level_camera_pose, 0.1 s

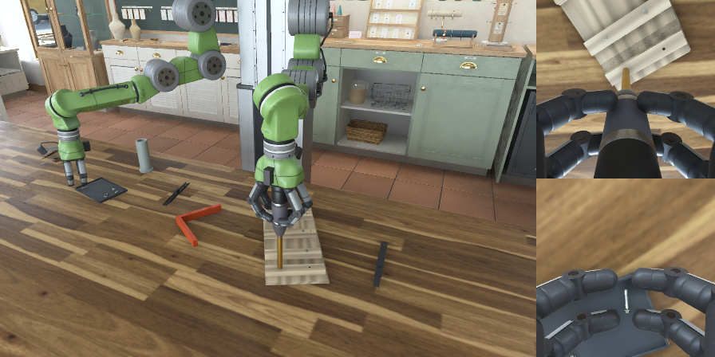R -616 562 1079, -7 100 -5, -52 0 86, 10, tips 18 -13 131, 18 13 130, -18 13 131, -18 -13 131. L 17 440 667, 0 100 -1, 86 -1 -51, 12, tips 18 15 129, 18 -13 129, -18 -12 130, -18 14 130. Base. Camera 589, -1 46 89, 100 1 0
R346640520493600495448500586010t500500500i500500500m500500500r500500500 L504610417500600499586499449012t500500500i500500500m500500500r500500500 B500500500

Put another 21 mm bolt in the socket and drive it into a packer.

R346640520493600495448500585009t500501500 L504612417500600500586500449000t500495498i500510495m500510494r500488494
